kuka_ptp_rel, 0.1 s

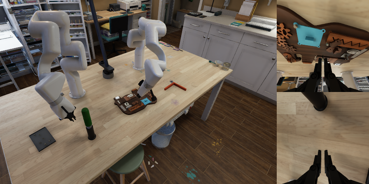R joints -34 -9 -3 154 28 40 -63, 349 -486 81, 15 27 -95, 8 -96 -26, 8. L joints 26 37 9 92 14 72 37, 457 -19 78, -45 -8 -89, 15 -99 2, 6. Camera 1099 -630 826, -57 53 -63, 66 75 2

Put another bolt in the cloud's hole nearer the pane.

R: PTP_REL {A1 -1.47, A2 2.79, A3 -0.24, A4 -2.78, A5 -2.74, A6 0.63, A7 10.51}
R: GRIP(9.0)
L: PTP_REL {A1 0.04, A2 0.55, A3 -0.02, A4 -0.01, A5 -0.39, A6 -0.31, A7 -0.65}
L: GRIP(0.2)
